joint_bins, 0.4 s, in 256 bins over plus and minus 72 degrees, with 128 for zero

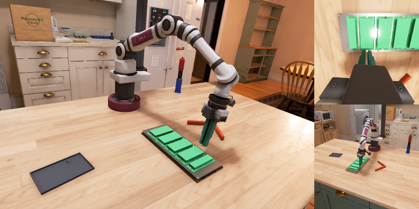R joints -11 58 66 -29 69 92, 507 59 54, -2 -16 -99, -100 8 0, 6. Camera 863 -447 431, -73 56 -39, 58 81 9

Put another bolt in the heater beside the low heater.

128 129 128 129 126 129 0
